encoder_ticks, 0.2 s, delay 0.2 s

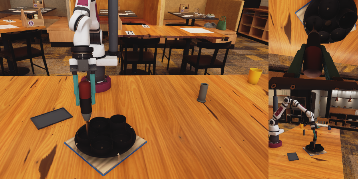R joints 2 30 92 -9 48 -23, 505 -9 186, 32 3 -95, -11 99 0, 37. Camera 1101 59 519, -89 13 -44, 13 99 4
2074,2386,3089,1950,2590,1783,37

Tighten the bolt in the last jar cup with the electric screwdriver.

2074,2379,3081,1945,2609,1778,27
